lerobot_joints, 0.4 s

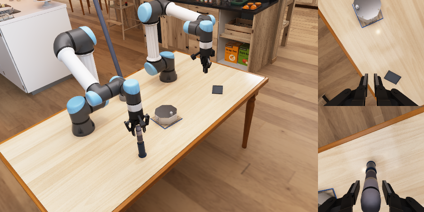R joints -5 1 114 116 90 15, 535 -331 184, 2 -1 -100, -35 -94 0, 50. L joints 3 0 97 97 90 -117, 540 261 301, 1 0 -100, -87 50 -1, 13. Camera 1403 -985 1093, -59 56 -58, 72 69 -8
{"right_j1.pos": -5.3, "right_j2.pos": 0.8, "right_j3.pos": 114.1, "right_j4.pos": 115.5, "right_j5.pos": 90.2, "right_j6.pos": 14.8, "right_grip.pos": 59, "left_j1.pos": 3.1, "left_j2.pos": -0.2, "left_j3.pos": 97.1, "left_j4.pos": 96.8, "left_j5.pos": 90.1, "left_j6.pos": -116.9, "left_grip.pos": 16}

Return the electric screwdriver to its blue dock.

{"right_j1.pos": -5.4, "right_j2.pos": -1.3, "right_j3.pos": 109.5, "right_j4.pos": 108.9, "right_j5.pos": 90.2, "right_j6.pos": 14.8, "right_grip.pos": 59, "left_j1.pos": 3.1, "left_j2.pos": -0.3, "left_j3.pos": 97.1, "left_j4.pos": 96.8, "left_j5.pos": 90.1, "left_j6.pos": -116.9, "left_grip.pos": 16}
